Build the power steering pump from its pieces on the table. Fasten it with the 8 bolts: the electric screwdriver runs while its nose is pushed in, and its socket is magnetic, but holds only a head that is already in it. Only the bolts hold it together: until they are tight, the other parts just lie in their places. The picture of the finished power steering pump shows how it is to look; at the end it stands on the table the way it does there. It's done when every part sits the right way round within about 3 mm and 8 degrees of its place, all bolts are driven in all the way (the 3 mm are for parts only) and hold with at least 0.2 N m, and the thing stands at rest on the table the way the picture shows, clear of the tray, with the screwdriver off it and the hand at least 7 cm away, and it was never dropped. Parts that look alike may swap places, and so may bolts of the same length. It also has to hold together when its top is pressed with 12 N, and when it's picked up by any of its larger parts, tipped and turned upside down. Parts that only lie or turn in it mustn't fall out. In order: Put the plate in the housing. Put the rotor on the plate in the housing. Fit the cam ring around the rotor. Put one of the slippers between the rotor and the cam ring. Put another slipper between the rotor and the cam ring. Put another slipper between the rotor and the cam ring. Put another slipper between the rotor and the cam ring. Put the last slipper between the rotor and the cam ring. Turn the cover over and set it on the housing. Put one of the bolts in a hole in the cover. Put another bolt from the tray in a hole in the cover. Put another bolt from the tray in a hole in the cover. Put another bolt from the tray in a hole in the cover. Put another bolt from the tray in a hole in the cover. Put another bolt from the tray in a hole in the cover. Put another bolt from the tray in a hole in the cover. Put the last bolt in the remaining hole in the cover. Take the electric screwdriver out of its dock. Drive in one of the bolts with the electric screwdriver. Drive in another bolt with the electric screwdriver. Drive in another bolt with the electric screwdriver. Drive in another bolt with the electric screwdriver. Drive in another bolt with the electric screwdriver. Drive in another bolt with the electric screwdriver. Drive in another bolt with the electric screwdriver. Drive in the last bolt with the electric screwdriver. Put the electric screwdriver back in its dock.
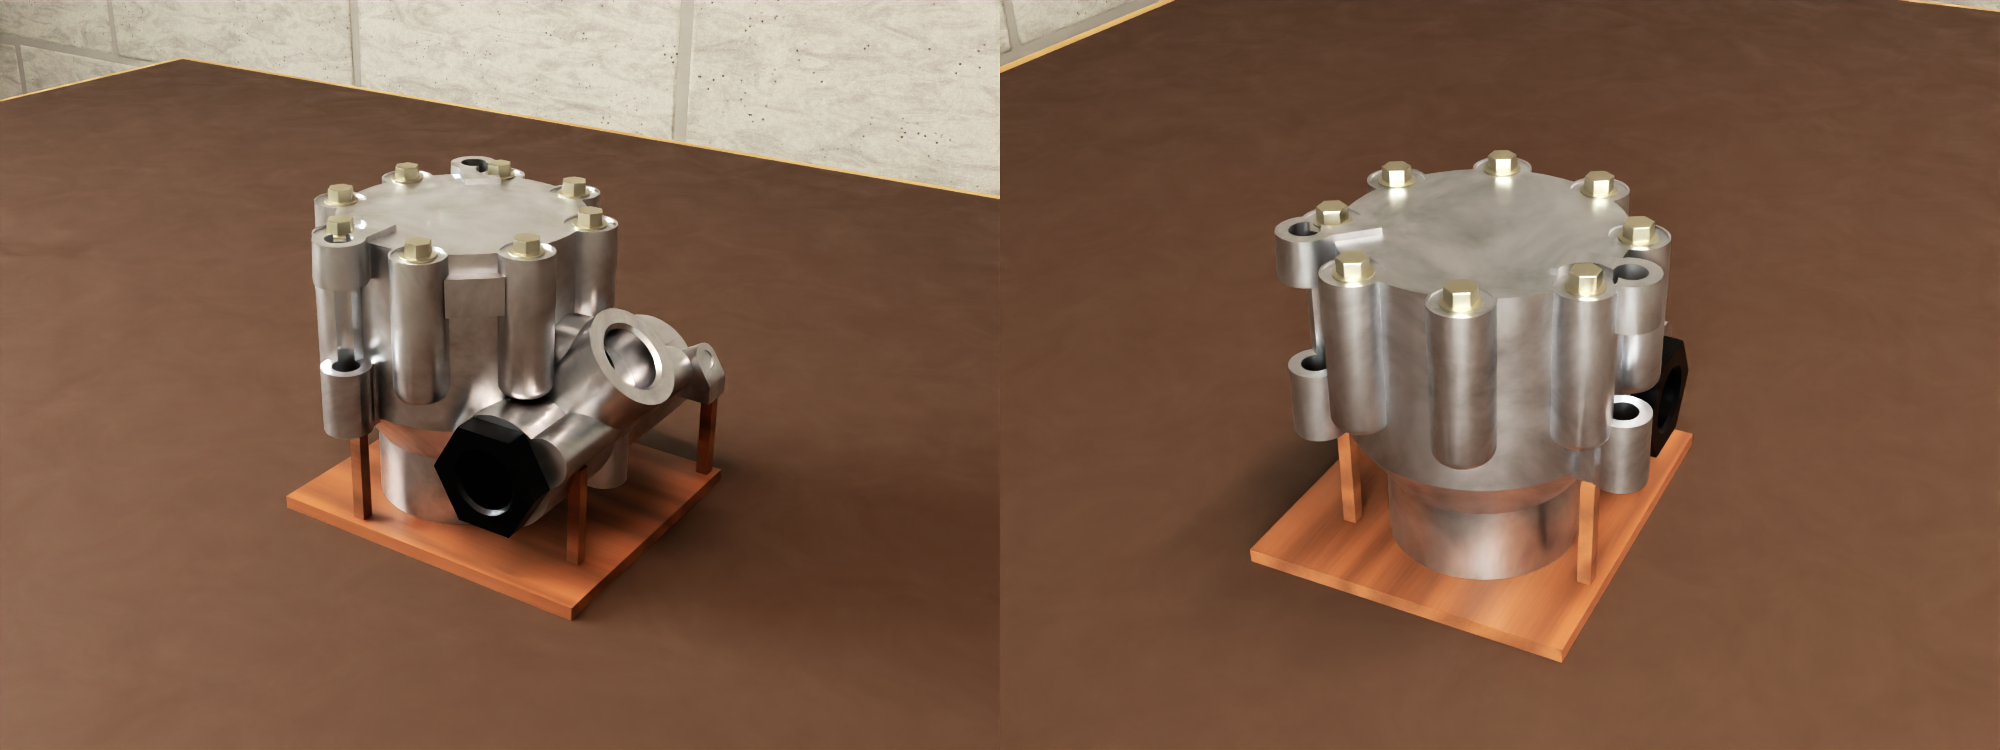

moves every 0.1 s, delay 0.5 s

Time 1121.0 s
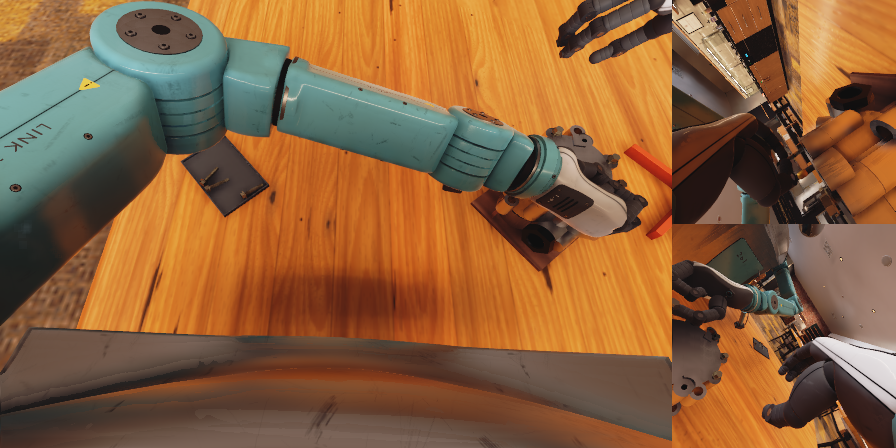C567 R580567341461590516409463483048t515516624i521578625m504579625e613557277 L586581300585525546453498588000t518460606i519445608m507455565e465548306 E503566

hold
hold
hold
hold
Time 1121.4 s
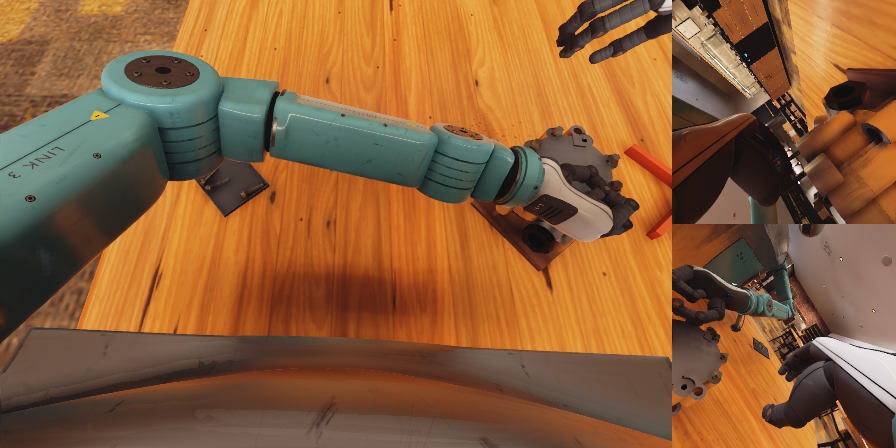C567 R580567341461590516409463483048t515516624i521578625m504579625e613557277 L584581300586518547452497588000t518460606i519445608m507455565e462555304 E503566

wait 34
L500499500
L501498500
L501497500499500501500
L501496500497500503500
L501497500496500505500
L502498500495500506500
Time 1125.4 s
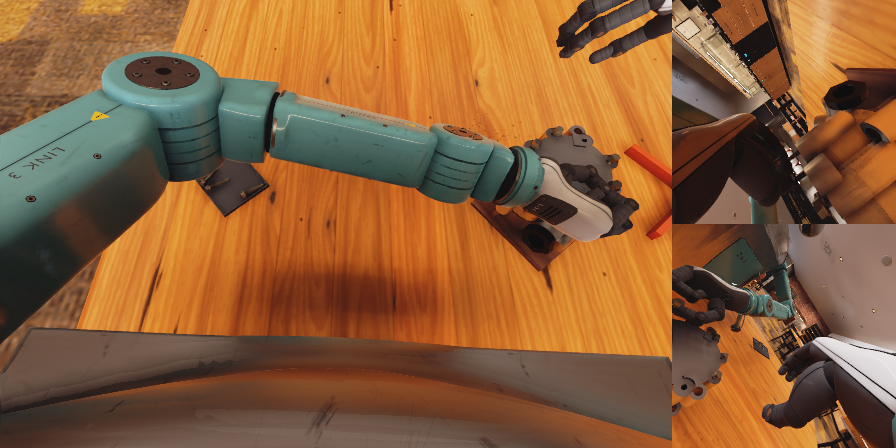C567 R580567341461590516409463483048t515516624i521578625m504579625e613557277 L584581300586518547452497588000t518461606i519445608m507455565e462555304 E503566

L502499501494500507500
L502499501494500508500
L502499501495499507500
L501499501496499505500
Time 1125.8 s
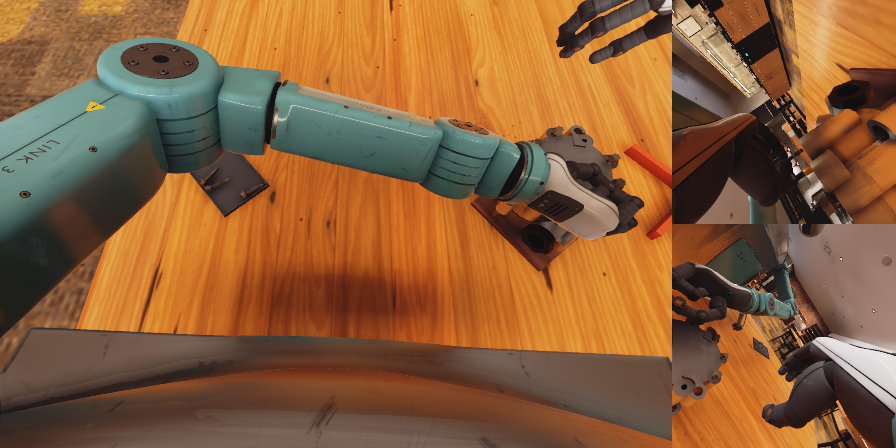C567 R580567341461590516409463483048t515516624i521578625m504579625e613557277 L585580299586521547452498588000t518461606i519445608m507455565e462553305 E503566

L500500501497500504500
hold
hold
hold
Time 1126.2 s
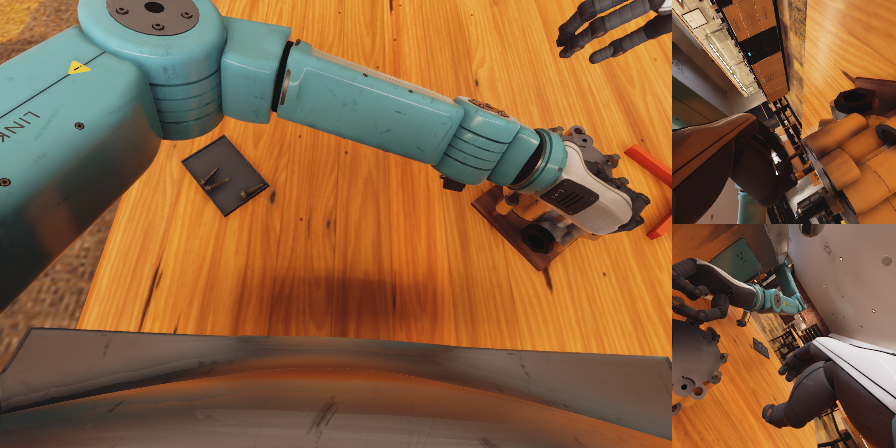C567 R580567341461590516409463483048t515516624i521578625m504579625e613557277 L585580300583533545452500588000t518461606i519445608m507455565e466542306 E503566

hold
hold
Li500502499
hold
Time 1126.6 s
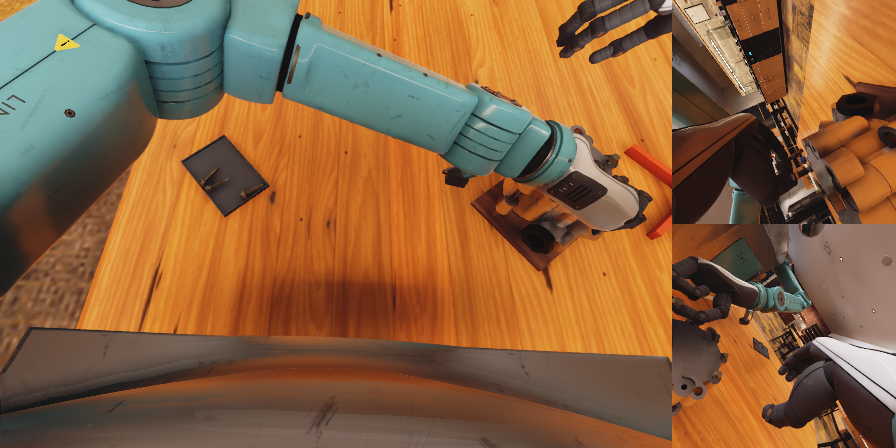C567 R580567341461590516409463483048t515516624i521578625m504579625e613557277 L585580300581539544452501588000t518461606i519445608m507455565e468536306 E503566

hold
hold
hold
hold
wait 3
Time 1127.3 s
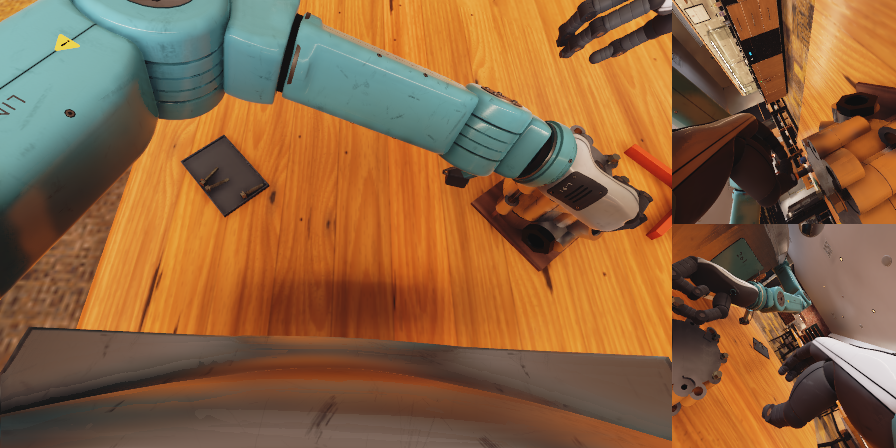C567 R580567341461590516409463483048t515516624i521578625m504579625e613557277 L585580300581539544452501588000t518461606i519445608m507455565e468536306 E503566

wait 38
L500501499
L499502499
L499503499
L499503500
L500503500
hold
L501501500
L501501501
L501501501
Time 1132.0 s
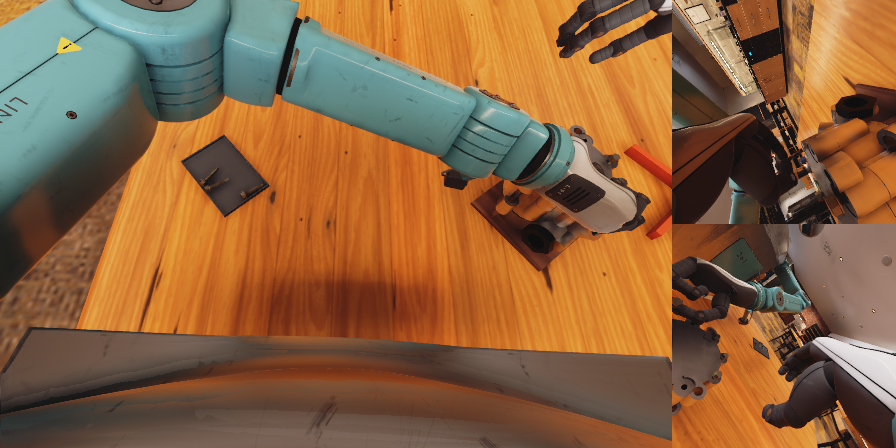C567 R580567341461590516409463483048t515516624i521578625m504579625e613557277 L585581300581539544452501588000t518461606i519445608m507455565e468537306 E503566

L500501500501500498500
L499502499503500495500
L498502499504500493500
L497502499503500493500
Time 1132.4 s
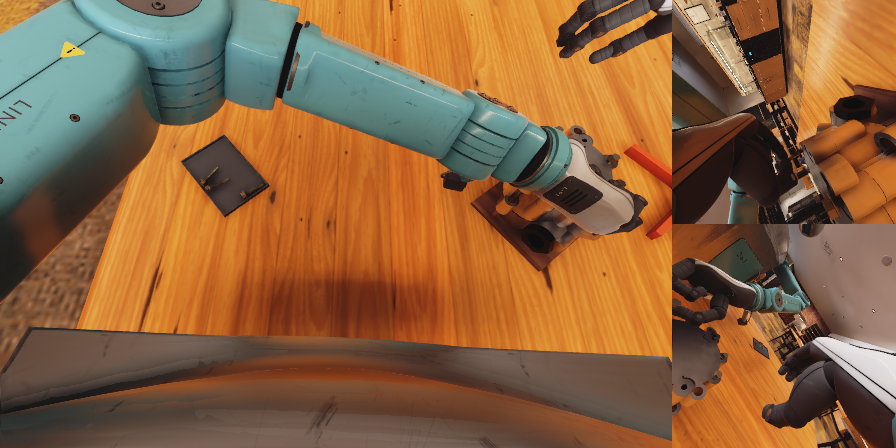C567 R580567341461590516409463483048t515516624i521578625m504579625e613557277 L585582300581539544452501588000t518461606i519445608m507455565e468538306 E503566

L498502499502500495500
hold
L500501500501500499500
hold
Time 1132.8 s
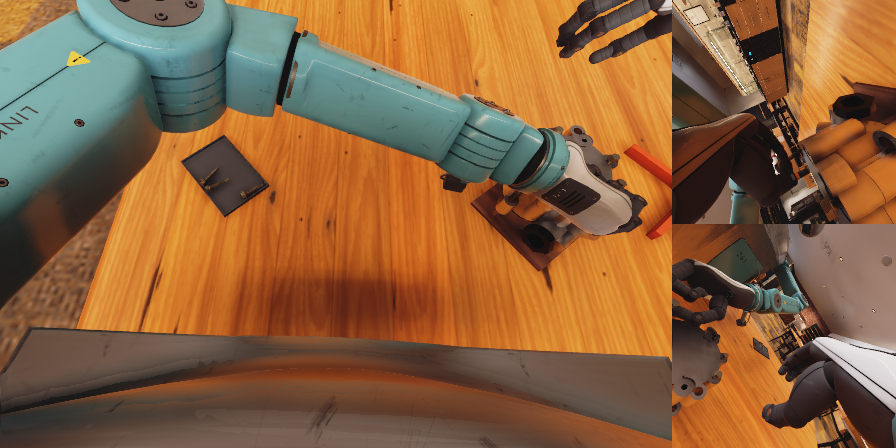C567 R580567341461590516409463483048t515516624i521578625m504579625e613557277 L585582300582535544452501588000t518461606i519445608m507455565e467541306 E503566

hold
hold
hold
hold
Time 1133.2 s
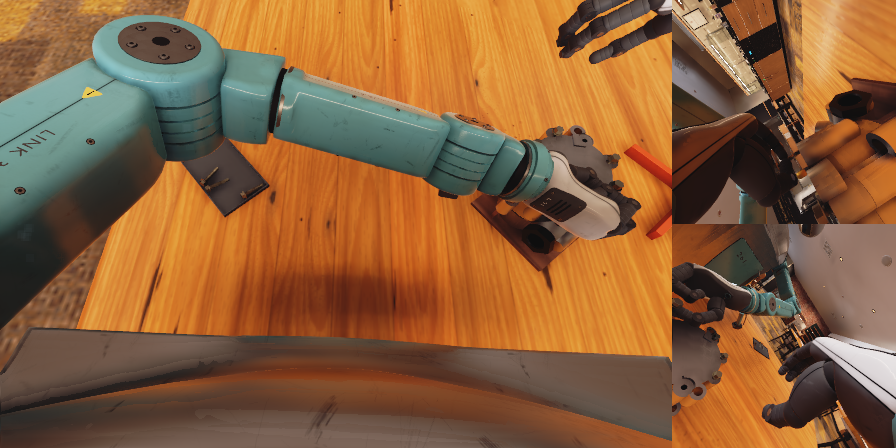C567 R580567341461590516409463483048t515516624i521578625m504579625e613557277 L585582299584528546452502588000t518461606i519445608m507455565e464549306 E503566

hold
hold
hold
hold
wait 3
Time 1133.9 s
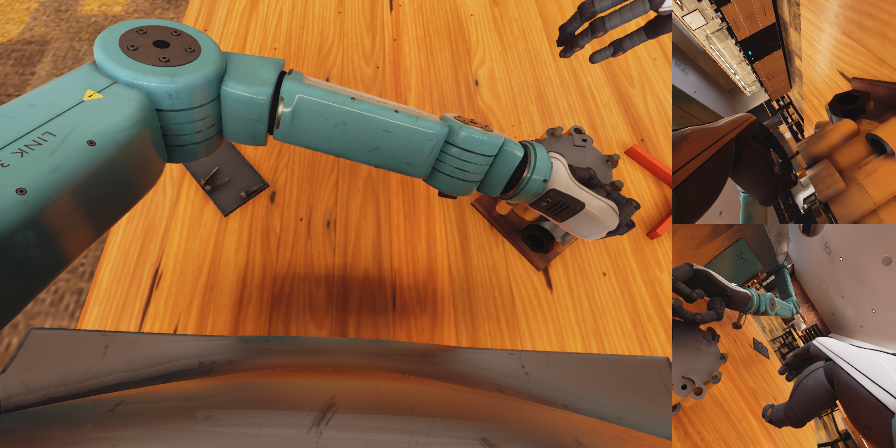C567 R580567341461590516409463483048t515516624i521578625m504579625e613557277 L585582299585527546452501588000t518461606i519445608m507455565e464549305 E503566

hold
hold
hold
hold
hold
Lt500497498
hold
hold
hold
hold
Li500503499
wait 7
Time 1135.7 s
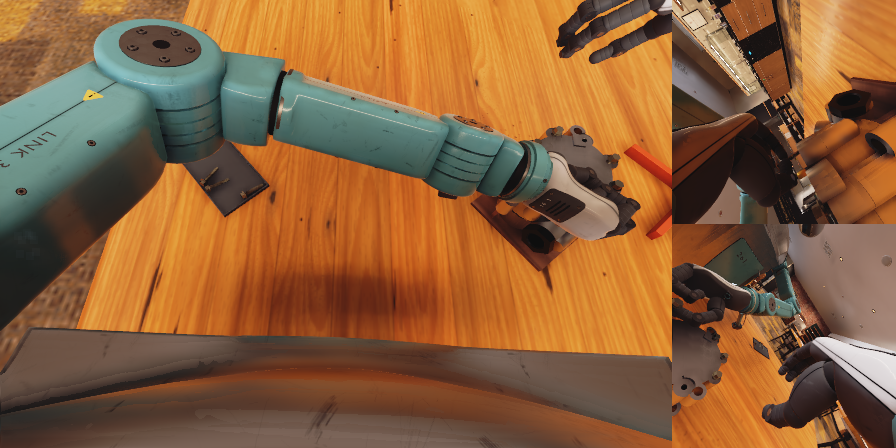C567 R580567341461590516409463483048t515516624i521578625m504579625e613557277 L585582299585527546452501588000t518461606i519445608m507455565e464549305 E503566

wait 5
L500499500
L500498500
L501497500499500503500
L501497500498500505500
L502497501497500507500
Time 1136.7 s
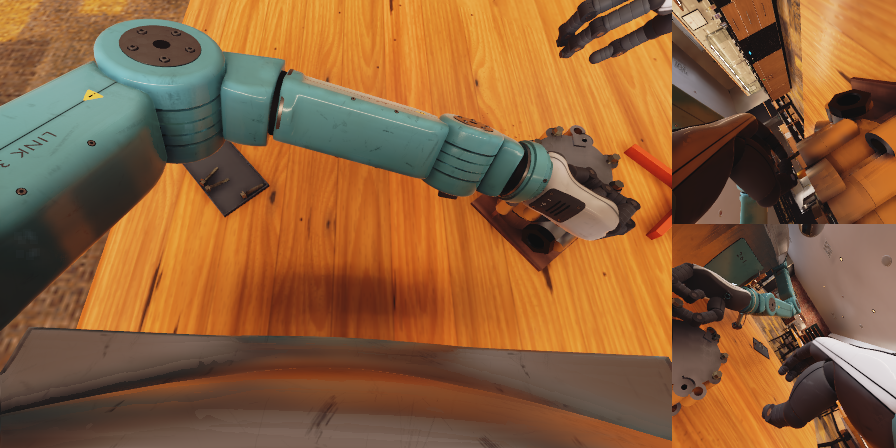C567 R580567341461590516409463483048t515516624i521578625m504579625e613557277 L585582299585527546452501588000t518461606i519445608m507455565e464549305 E503566

L501498501497500509500
L501498501497501508500
L501499501498500506500
L501500501498500504500
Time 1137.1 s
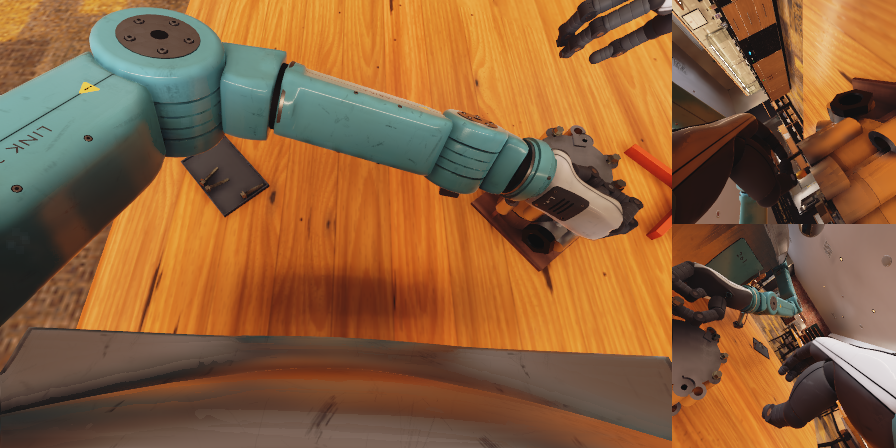C567 R580567341461590516409463483048t515516624i521578625m504579625e613557277 L585581299584530545452501588000t518461606i519445608m507455565e464548306 E503566

hold
hold
hold
hold
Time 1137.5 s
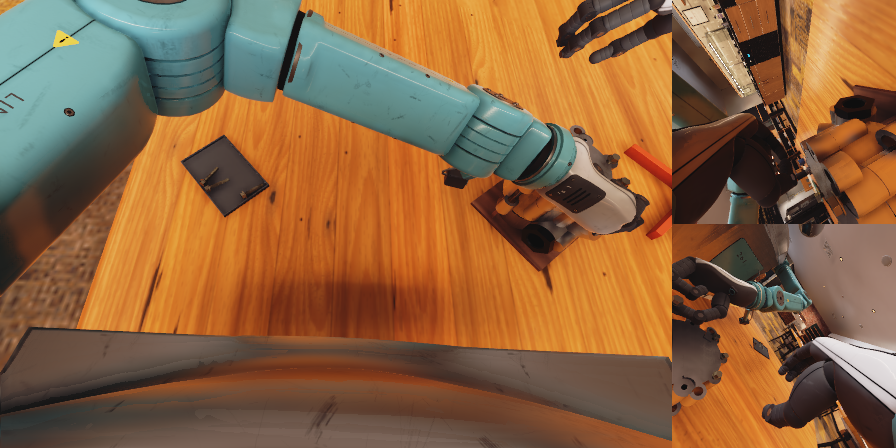C567 R580567341461590516409463483048t515516624i521578625m504579625e613557277 L585581300580541543453499588000t518461606i519445608m507455565e469535306 E503566

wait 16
Li501503498
hold
hold
hold
hold
hold
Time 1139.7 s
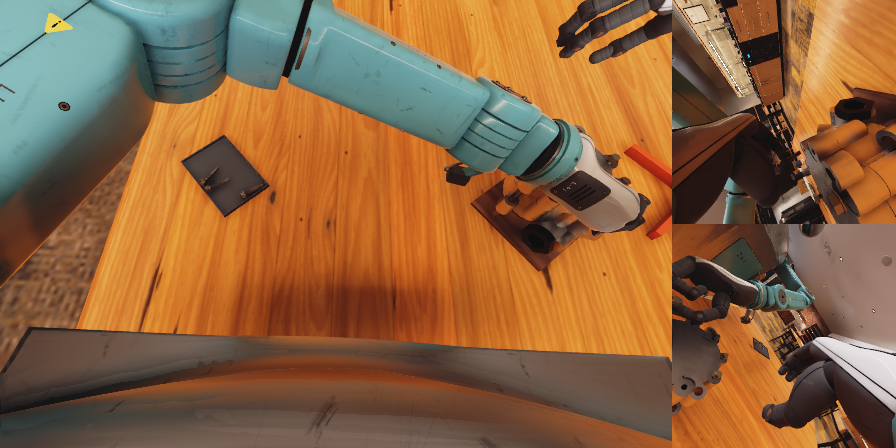C567 R580567341461590516409463483048t515516624i521578625m504579625e613557277 L585581300579543543453499588000t518461606i519445608m507455565e471531306 E503566

hold
hold
hold
hold
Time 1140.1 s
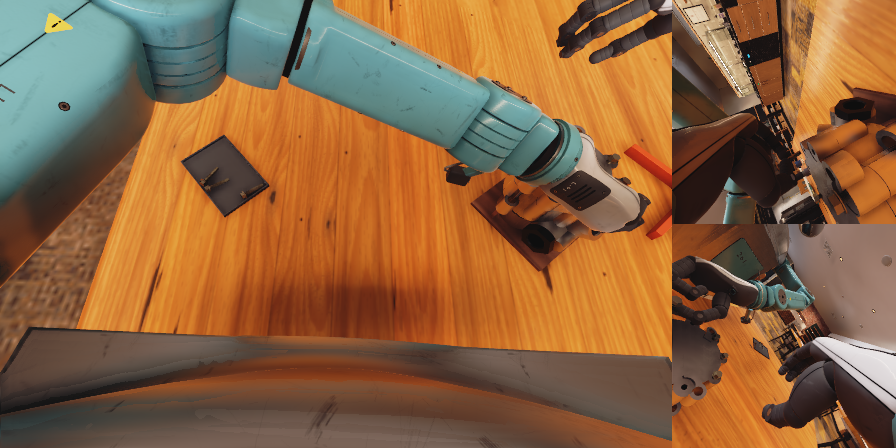C567 R580567341461590516409463483048t515516624i521578625m504579625e613557277 L585581300579543543453499588000t518461606i519445608m507455565e471531306 E503566

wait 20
L500500500500500501500
L499501500499500502500
L499502500498499502500
L499503500498499503500
L499503500498500502500
L500503501
hold
L501501500
hold
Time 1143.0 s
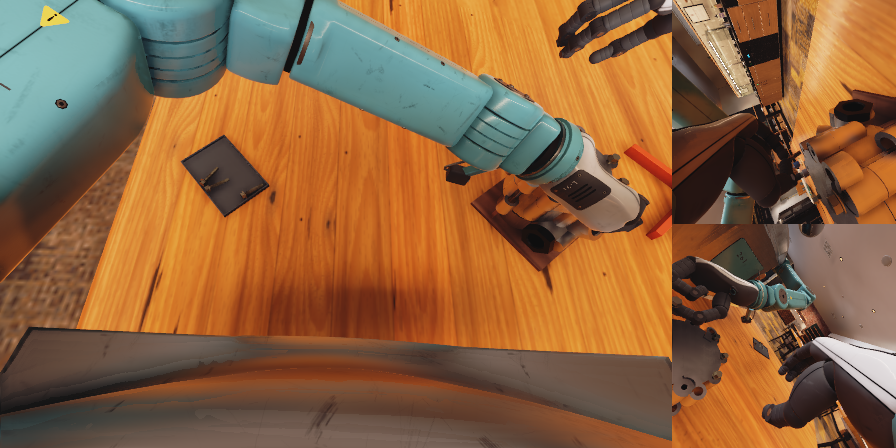C567 R580567341461590516409463483048t515516624i521578625m504579625e613557277 L585582300578545543452499588000t518461606i519445608m507455565e471530305 E503566

L501501500501500499500
L500501500502500496500
L498501499504500494500
L497501499504500493500
